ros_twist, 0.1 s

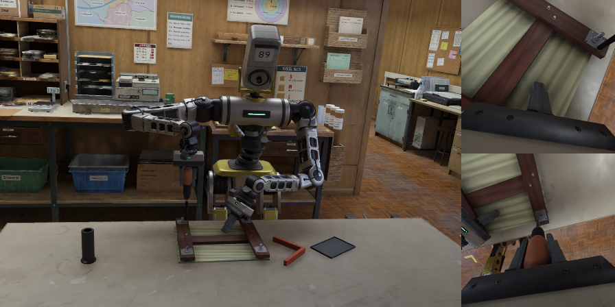R 330 -290 945, -1 0 -100, 0 -100 0, 34. L 391 -143 781, 22 -53 -82, -92 -39 0, 0. Base. Camera 1874 -374 1515, -95 15 -28, 14 99 6

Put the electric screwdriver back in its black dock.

right_twist: {linear: {x: 0.000, y: 0.000, z: 0.000}, angular: {x: 0.00, y: 0.00, z: 0.00}}
right_gripper: {position: 0.025}
left_twist: {linear: {x: 0.000, y: 0.000, z: 0.000}, angular: {x: 0.00, y: 0.00, z: 0.00}}
left_gripper: {position: 0.000}
cmd_vel: {linear: {x: 0.000, y: 0.000}, angular: {z: 0.00}}
